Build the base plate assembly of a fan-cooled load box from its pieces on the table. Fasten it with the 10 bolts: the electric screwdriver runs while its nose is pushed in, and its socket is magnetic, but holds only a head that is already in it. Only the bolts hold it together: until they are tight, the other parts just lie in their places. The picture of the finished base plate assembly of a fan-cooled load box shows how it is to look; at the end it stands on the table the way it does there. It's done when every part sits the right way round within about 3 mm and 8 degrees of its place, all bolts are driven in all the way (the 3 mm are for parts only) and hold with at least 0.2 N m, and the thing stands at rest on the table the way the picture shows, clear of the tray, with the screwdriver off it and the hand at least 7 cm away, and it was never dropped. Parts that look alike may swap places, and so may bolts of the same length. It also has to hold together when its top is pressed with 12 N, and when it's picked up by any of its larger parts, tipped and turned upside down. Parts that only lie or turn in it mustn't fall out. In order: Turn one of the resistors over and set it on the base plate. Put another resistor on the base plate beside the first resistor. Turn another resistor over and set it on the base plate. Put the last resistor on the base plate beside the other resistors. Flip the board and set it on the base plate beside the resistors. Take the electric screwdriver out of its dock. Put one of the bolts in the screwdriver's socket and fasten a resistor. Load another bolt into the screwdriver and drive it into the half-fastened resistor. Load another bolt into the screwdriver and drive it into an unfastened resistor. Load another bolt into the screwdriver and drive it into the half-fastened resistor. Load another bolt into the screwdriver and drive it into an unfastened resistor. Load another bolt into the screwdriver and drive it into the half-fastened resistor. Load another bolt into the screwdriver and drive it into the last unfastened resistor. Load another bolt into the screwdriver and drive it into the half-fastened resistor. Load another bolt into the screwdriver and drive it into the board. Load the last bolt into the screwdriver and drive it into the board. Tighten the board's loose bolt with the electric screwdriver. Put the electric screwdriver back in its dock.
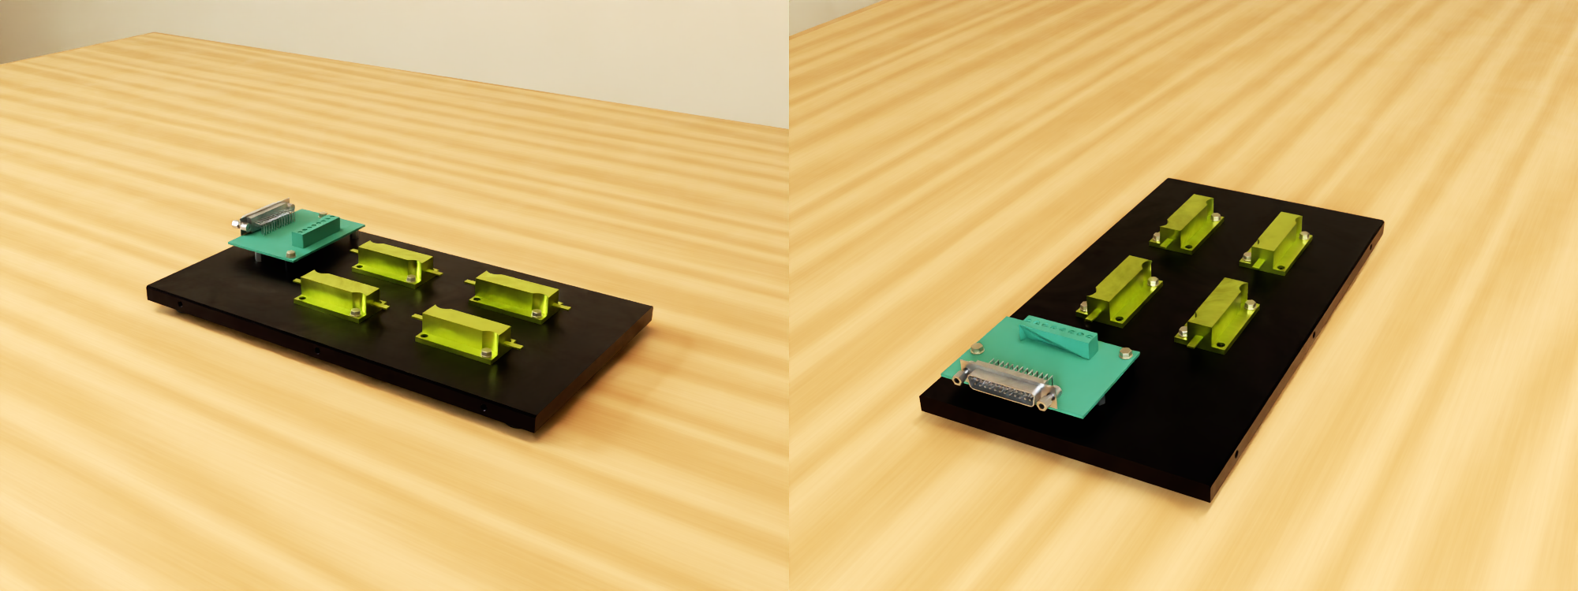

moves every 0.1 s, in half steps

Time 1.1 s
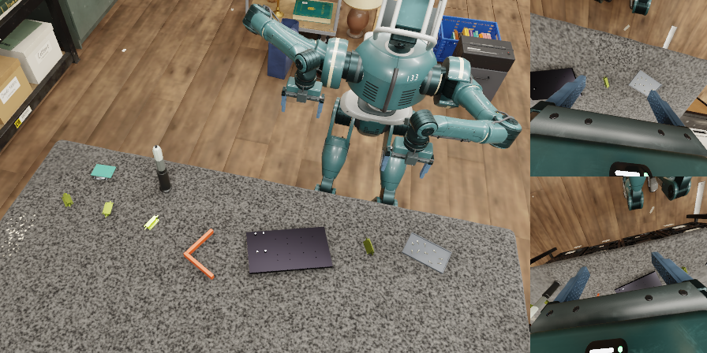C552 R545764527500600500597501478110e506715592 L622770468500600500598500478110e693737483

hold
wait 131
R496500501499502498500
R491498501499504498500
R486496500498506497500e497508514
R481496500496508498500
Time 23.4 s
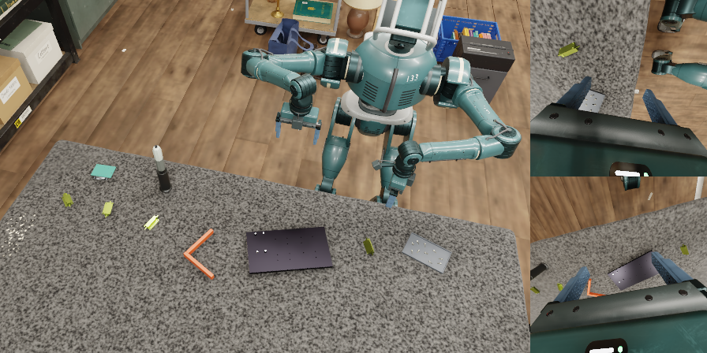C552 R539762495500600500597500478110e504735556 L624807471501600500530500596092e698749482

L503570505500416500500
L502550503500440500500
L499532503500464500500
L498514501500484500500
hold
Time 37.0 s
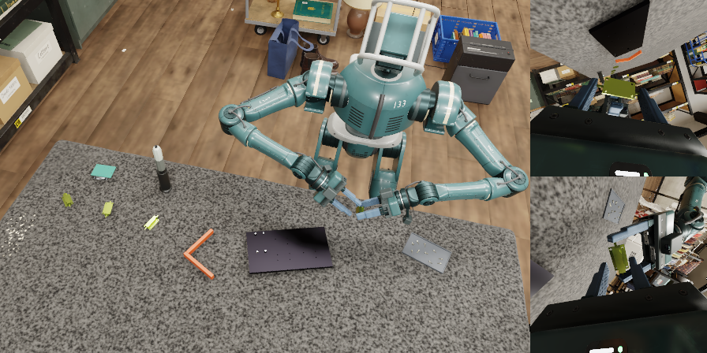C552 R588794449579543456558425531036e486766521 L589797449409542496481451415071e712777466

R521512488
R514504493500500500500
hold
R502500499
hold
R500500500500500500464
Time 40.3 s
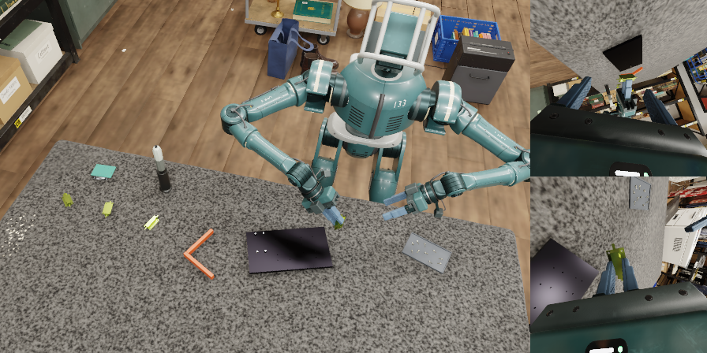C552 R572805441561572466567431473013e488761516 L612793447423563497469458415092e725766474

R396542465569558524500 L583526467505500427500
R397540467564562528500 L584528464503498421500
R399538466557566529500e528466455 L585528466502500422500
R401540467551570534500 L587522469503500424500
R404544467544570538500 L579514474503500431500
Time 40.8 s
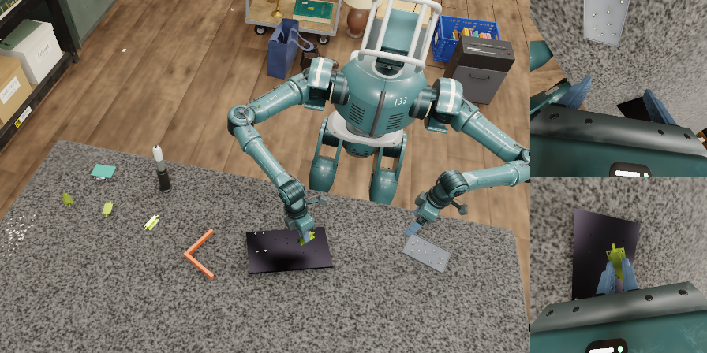C552 R547814433527595485546473415013e494753505 L633799439473596499451486414092e717756465

R411548470537566538500 L559510480502500448500
R426542475526554533500 L536506486501500468500
R454538485514532522500 L517504493500500486500
R477532491505514511500
R491518497501506504500
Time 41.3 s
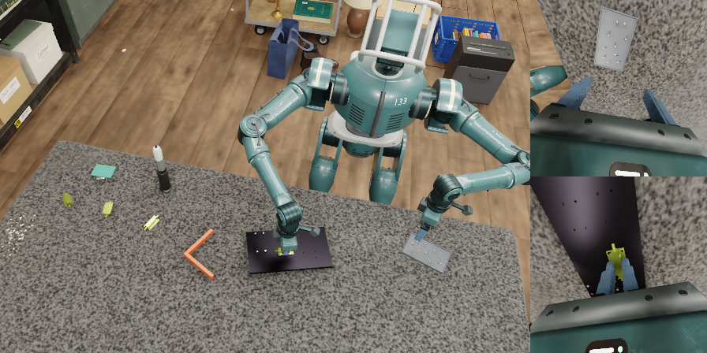C552 R531825427501600501510501400013e503754495 L641800436499600500449500414092e712753461

hold
hold
hold
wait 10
R500504500
R499512498501498497500
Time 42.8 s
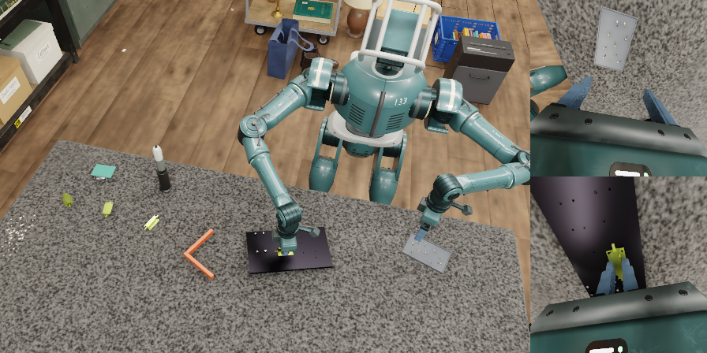C552 R531826427501600501510500400013e503754495 L641800436499600500449500414092e712753461

R496520498
R495524496502500496500
R496522498501500497500
R497518499
R498510501
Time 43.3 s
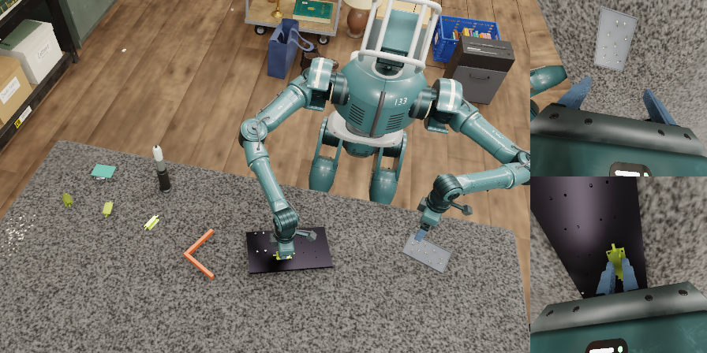C552 R530832427503600501510501401013e504757495 L641800436499600500449500414092e712753461

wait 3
R500500500
hold
R501502497
R501506497
R499506498
R497504499
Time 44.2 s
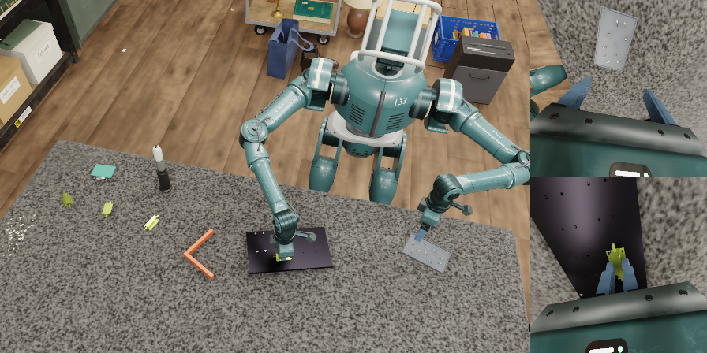C552 R530833427503600501510501401013e504758494 L641800436499600500449500414092e712753461

R500504500
R500506500
R500506500
R500506500
R500504500
R500500500
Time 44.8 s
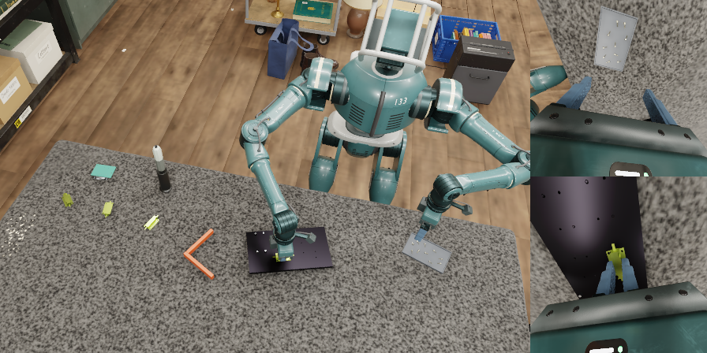C552 R530834427503600501510501401013e504759494 L641800436499600500449500414092e712753461

hold
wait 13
R501504502
R502506503
R504508502
R504508502
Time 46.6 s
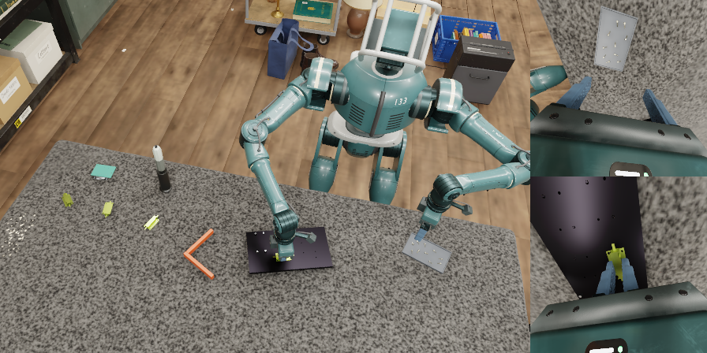C552 R530834427502600501510500401013e504759494 L641800436499600500449500414092e712753461

R507508503
hold
hold
R500504500
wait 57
R500506500501500497515
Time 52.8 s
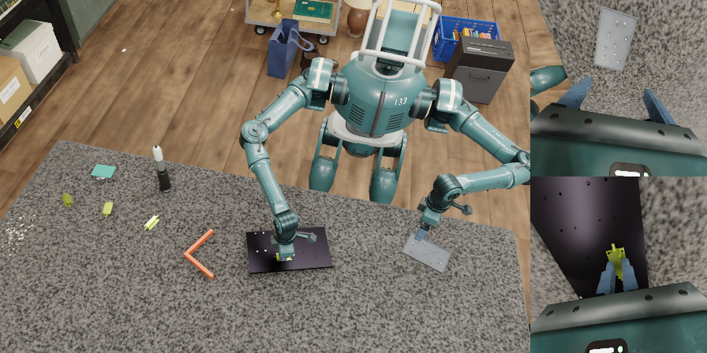C552 R530834427503600501510501401013e504759494 L641800436499600500449500414092e712753461

hold
hold
hold
R499500498
R500492500
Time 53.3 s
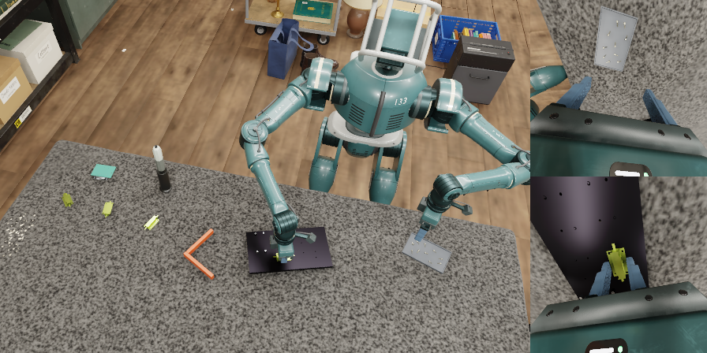C552 R530834427504600502510501401028e504759495 L641800436499600500449500414092e712753461

R500476500
R500450500
R498432504500496500504
R494434509498480501500
R489450517498462501500
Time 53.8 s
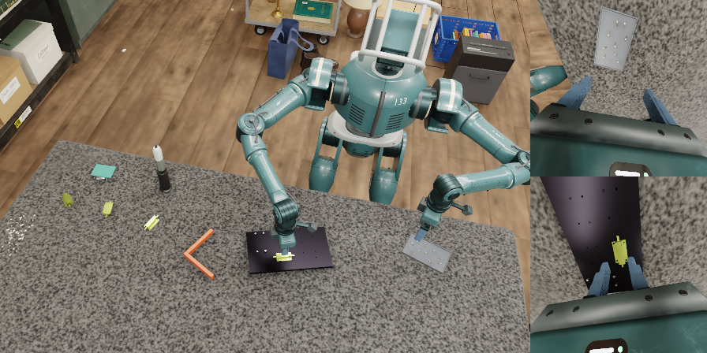C552 R530820428503600501520500402032e501753497 L641800436499600500449500414092e712753461

R482474524499438503500
R478494529499420503500
R477506530499414503500
R478508529499420503500
R485506522498440501500
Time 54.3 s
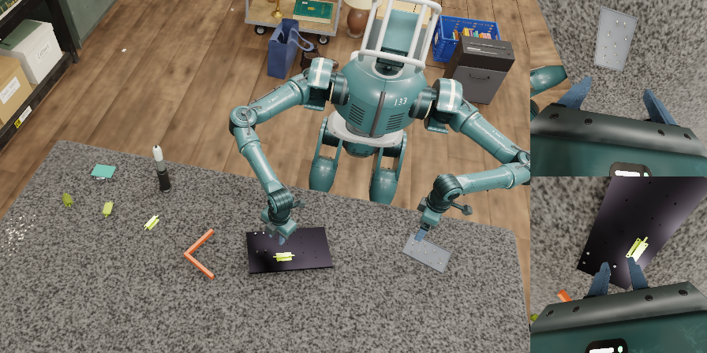C552 R524819436500600501578500438032e495752503 L641800436499600500449500414092e712753461

R492502513500462500500
R496500505
R498500501500496500500
hold
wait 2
B500499500
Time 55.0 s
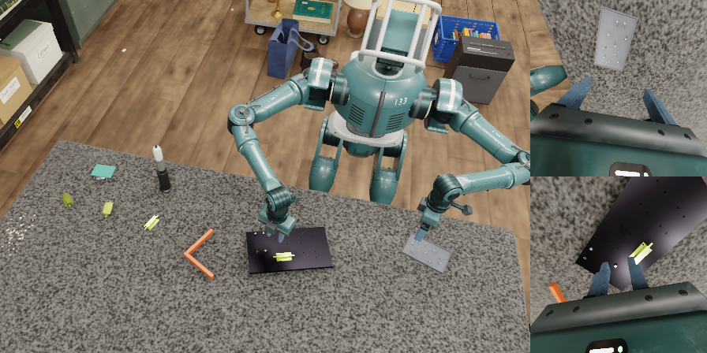C552 R523819437500600500585500448032e494752505 L641800436499600500449500414092e712753461

B500497500
B500494500
B500491500
B500488500
B500485500
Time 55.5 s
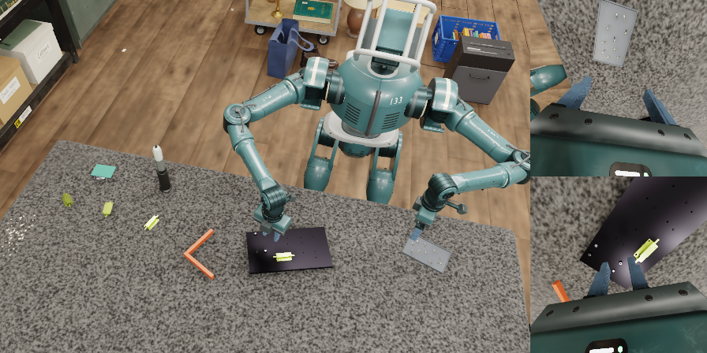C552 R519819438500600500585500447032e490752506 L637800437499600500449500414092e708753462

B500482499
B500479499
B500477500
B500475500
B500472500
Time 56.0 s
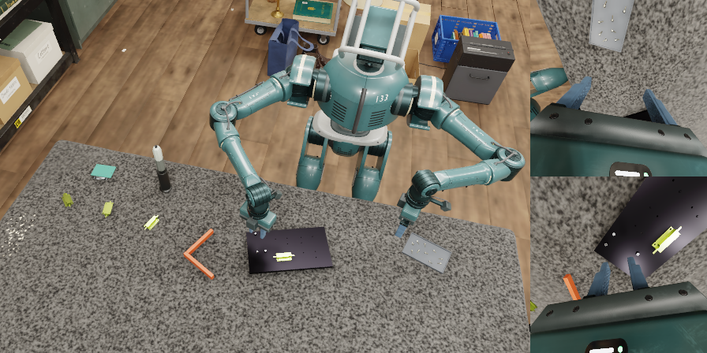C552 R507819441500600500585500447032e479752509 L625800440499600500449500414092e697753465

B500470499
R500502500 B500468499
B500466499
B500465500
B500464500
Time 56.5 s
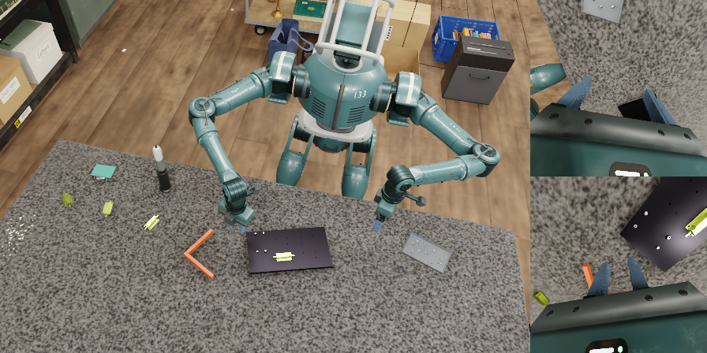C552 R489820445500600500585500447032e462752513 L607800444499600500449500414092e679753468

B501462500
B501461499
B500461499
B500461499
B500460500
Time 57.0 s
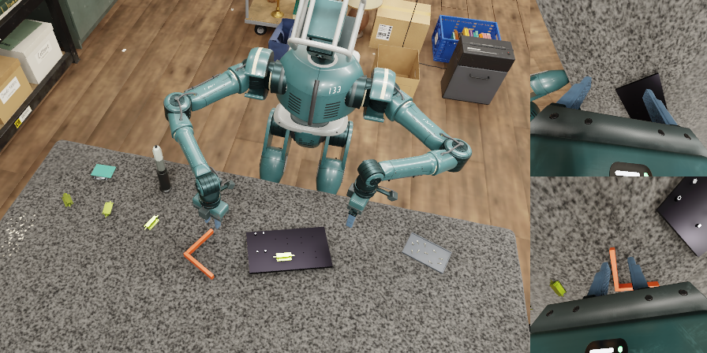C552 R471819450500600500585500447032e442752518 L589800448499600500448500414092e659753473

R500500500 B500460500
B500460499
B500461499
B500462499
B500462500
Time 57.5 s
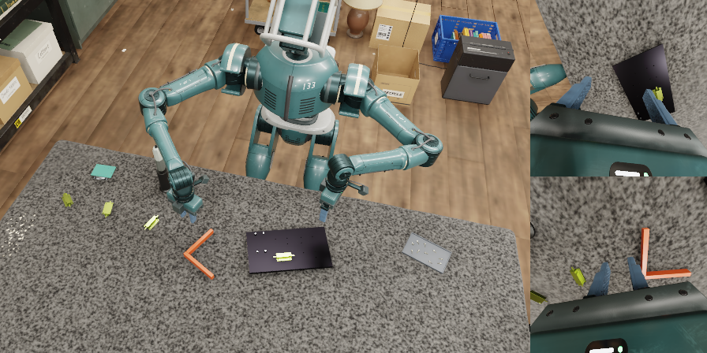C552 R448819455500600500585500447032e421752523 L566800454499600500448500414092e638753478

B500463500
B500465500
B500467499
B500469499
B500471499
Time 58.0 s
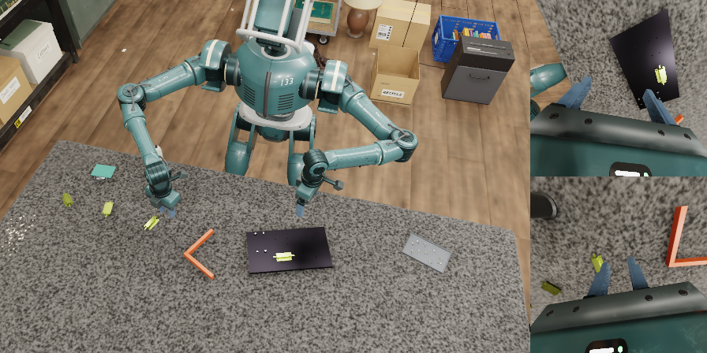C552 R432819459500600500585500447032e403752528 L549800458499600500448500415092e620753482

B500472500
B500475500
B500477500
B500480499
B500483500
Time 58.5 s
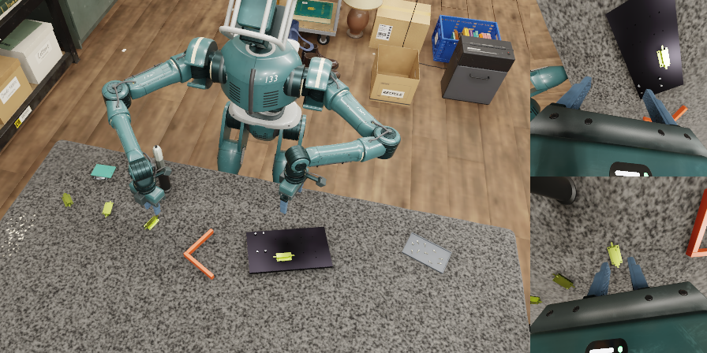C552 R418819463500600500584500446032e390752531 L535800461499600500448500415092e607753485

B500486500
B500488500
B500491500
B500495500
B500498500
